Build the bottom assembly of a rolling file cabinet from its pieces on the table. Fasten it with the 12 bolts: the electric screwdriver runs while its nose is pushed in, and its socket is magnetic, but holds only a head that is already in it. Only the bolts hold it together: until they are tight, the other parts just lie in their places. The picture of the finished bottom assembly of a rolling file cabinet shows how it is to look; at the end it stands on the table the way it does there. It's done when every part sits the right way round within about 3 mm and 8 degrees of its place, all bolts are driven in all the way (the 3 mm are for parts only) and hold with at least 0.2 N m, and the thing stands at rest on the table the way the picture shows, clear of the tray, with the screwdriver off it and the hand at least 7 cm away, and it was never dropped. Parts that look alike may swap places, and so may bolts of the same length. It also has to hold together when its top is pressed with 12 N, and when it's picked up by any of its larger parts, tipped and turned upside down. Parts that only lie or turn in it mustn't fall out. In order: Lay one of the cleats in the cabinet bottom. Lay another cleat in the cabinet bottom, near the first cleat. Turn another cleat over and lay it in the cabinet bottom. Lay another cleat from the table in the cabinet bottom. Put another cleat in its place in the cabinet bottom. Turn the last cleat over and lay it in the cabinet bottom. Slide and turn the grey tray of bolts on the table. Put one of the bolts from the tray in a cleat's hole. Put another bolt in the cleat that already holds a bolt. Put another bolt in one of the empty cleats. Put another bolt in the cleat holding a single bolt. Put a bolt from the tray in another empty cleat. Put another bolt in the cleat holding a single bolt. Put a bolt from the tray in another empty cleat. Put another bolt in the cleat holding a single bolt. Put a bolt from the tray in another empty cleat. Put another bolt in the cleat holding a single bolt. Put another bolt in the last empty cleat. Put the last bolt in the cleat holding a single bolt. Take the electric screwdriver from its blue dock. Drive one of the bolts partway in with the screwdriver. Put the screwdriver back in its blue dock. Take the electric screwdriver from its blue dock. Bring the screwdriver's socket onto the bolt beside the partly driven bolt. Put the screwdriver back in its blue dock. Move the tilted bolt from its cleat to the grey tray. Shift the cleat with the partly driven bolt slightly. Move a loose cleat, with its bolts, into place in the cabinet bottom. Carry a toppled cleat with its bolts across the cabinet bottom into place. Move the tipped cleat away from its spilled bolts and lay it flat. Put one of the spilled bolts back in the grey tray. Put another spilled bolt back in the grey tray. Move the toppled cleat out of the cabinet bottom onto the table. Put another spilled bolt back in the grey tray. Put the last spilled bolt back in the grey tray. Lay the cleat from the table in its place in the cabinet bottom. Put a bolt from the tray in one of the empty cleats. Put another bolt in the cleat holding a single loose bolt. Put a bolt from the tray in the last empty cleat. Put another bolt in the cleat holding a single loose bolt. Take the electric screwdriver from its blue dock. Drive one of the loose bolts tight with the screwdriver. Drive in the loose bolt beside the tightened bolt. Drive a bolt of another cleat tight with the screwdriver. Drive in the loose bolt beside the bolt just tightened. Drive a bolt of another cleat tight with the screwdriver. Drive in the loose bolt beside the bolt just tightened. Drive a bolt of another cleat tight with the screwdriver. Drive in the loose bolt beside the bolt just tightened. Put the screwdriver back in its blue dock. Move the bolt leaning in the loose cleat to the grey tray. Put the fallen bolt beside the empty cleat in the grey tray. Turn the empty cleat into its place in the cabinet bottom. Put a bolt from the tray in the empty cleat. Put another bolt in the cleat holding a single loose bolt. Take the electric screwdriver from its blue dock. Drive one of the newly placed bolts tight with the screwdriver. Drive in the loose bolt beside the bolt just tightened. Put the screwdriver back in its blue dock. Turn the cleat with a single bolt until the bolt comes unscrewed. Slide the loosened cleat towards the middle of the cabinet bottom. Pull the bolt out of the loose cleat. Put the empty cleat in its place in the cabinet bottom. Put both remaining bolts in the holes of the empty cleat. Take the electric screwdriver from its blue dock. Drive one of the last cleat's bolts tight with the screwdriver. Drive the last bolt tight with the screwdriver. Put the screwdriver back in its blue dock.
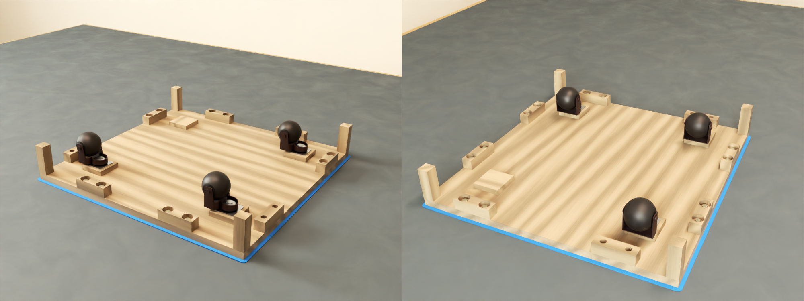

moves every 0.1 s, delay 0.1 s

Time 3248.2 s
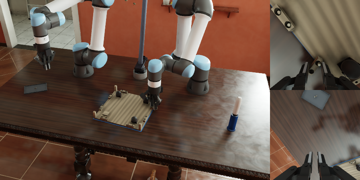C534 R373701607500600500570500571011 L530760590501600501446500584028

hold
L500501499500496500500
hold
hold
L500501498499496500500
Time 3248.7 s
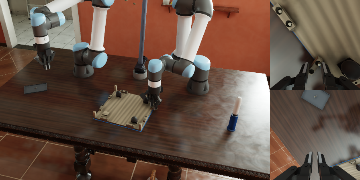C534 R373701607500600500570500571011 L530760590501600501444500583028

hold
hold
L499501498500496500500
hold
hold
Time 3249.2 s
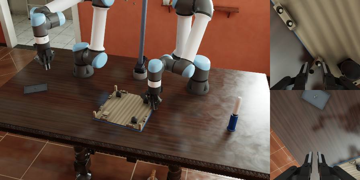C534 R373701607500600500570500571011 L530760590501600501442500582028

L500501498499496501500
hold
hold
L500501498499496500500
hold
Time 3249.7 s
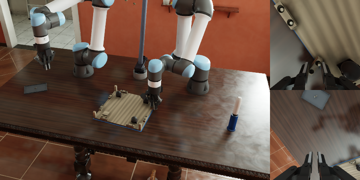C534 R373701607500600500570500571011 L530760590501600501441500581028

hold
L499501499499496500500
hold
L500501499
L500501499500497500500
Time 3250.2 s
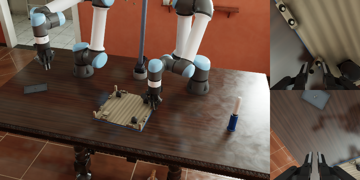C534 R373701607500600500570500571011 L530760590501600501439500579028

L500501499500496500500
hold
hold
L499501498499497500500
L499501498499496500500
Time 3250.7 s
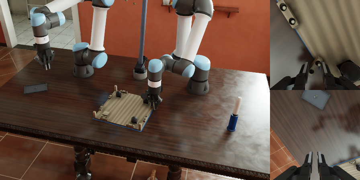C534 R373701607500600500570500571011 L530760590501600501438500578028

hold
L500500498
L500500498499496501500
hold
L499500498
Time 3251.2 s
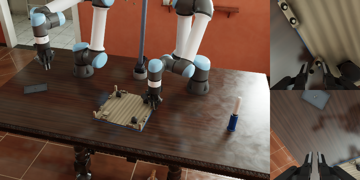C534 R373701607500600500570500571011 L530760590501600501436500577028

L499500498500496500500
hold
hold
L499500498499496501500
hold
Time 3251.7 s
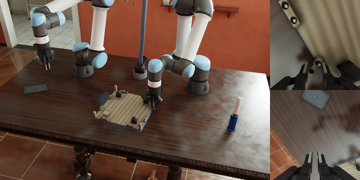C534 R373701607500600500570500571011 L530760590501600501435500576028

hold
hold
hold
hold
hold
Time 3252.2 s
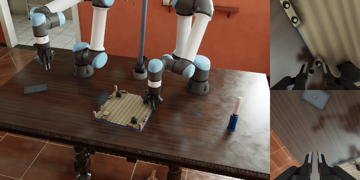C534 R373701607500600500570500571011 L530760590501600501434500575028

hold
hold
L499500498499498500500
hold
hold
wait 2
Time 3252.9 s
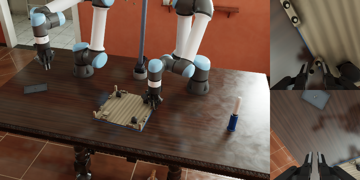C534 R373701607500600500570500571011 L530760590501600501434500575027

hold
hold
hold
hold
hold
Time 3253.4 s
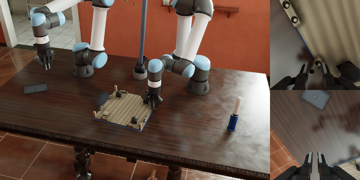C534 R373701607500600500570500571011 L530760590501600501434500575027

hold
hold
hold
hold
hold
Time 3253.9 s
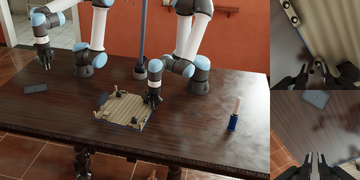C534 R373701607500600500570500571011 L530760590501600501434500575025

hold
hold
hold
hold
hold
hold
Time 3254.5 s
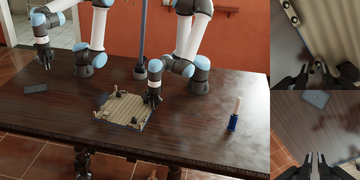C534 R373701607500600500570500571011 L530760591501600501434500575025

hold
hold
hold
hold
hold
hold
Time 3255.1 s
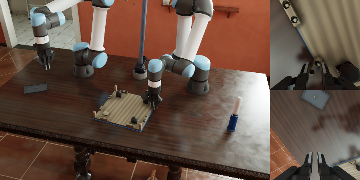C534 R373701607500600500570500571011 L530760591501600501434500575025

hold
hold
hold
hold
hold
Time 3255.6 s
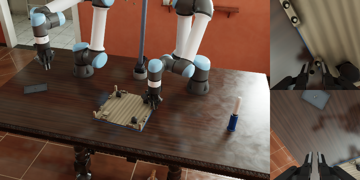C534 R373701607500600500570500571011 L530760591501600501433500575024

hold
hold
hold
hold
hold
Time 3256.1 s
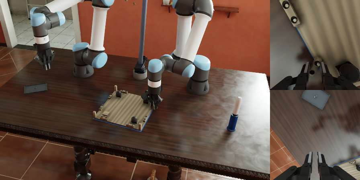C534 R373701607500600500570500571011 L530760591501600501434500575024

hold
hold
hold
hold
hold
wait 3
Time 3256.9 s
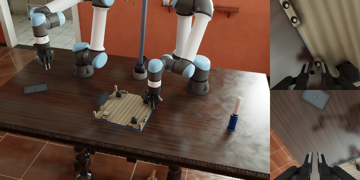C534 R373701607500600500570500571011 L530760591501600501433499575024

hold
hold
hold
L501500497499499500515
L501501498499499500511
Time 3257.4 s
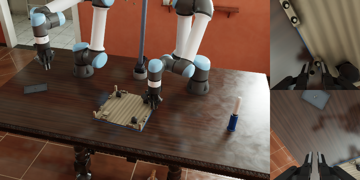C534 R373701607500600500570500571011 L530760591501600501433499575023

hold
hold
hold
L500500500500505500500
L500500500500512500500
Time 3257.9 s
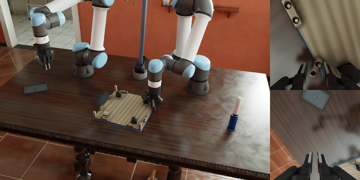C534 R373701607500600500570500571011 L530760590500600501433500575034

L500500500500515500500
L500499500500515500500
L500499500500511500500
hold
hold
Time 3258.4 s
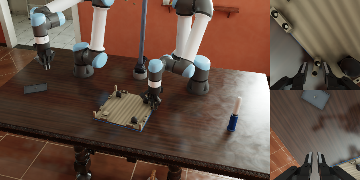C534 R373701607500600500570500571011 L530760590500600501452500588034

hold
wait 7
L500499500
L500496500
L500493500
L500490500
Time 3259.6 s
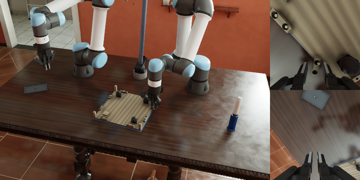C534 R373701607500600500570500571011 L530759590500600500452500588034

L501491500
L501493500
L500496500
hold
L500500500
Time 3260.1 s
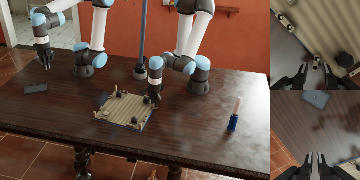C534 R373701607500600500570500571011 L530756590500600501452500588034

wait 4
L500500500500504500489
L500500500500513500500
L500500500500523500500
L500500500500535500500
L499500500500542500500
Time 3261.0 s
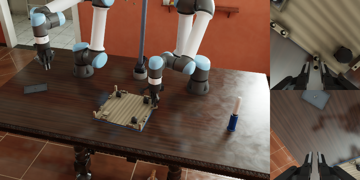C534 R373701607500600500570500571011 L530756590501600501476500597023

L499500500500545500500
L500500500500545500500
L500500500500545500500
L500500499500546500500
L500500499500545500500
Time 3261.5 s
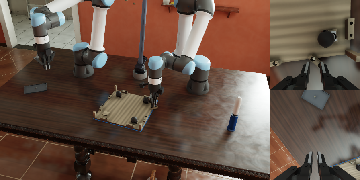C534 R373701607500600500570500571011 L530756590501600500564499577023

L500500500500545500500
L500500500500545500500
L500500500500546500500
L500500500500545500500
L500500500500545500500
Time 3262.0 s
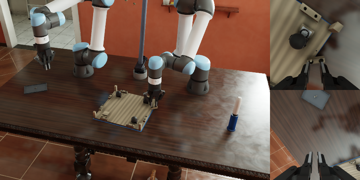C534 R373701607500600500570500571011 L530756590501600500600499502023

L500500500500546500500
L500500501500546500500
L500500501500545500500
L500500500500545500500
L500500500500546500500
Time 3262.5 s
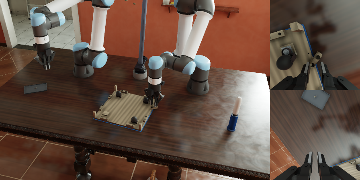C534 R373701607500600500570500571011 L530756590500600500567500426023

L500500500500542500500
L500500500500533500500
L500500500500521500500
L501500500500510500500
L501500500500503500500
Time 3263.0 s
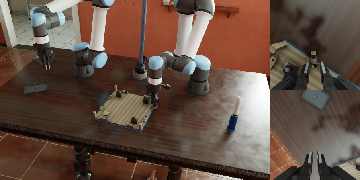C534 R373701607500600500570500571011 L530756590500600500521500402023

L500500500
hold
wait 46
L500500500500499500500
L500501500500496500500
L501503501500493500500
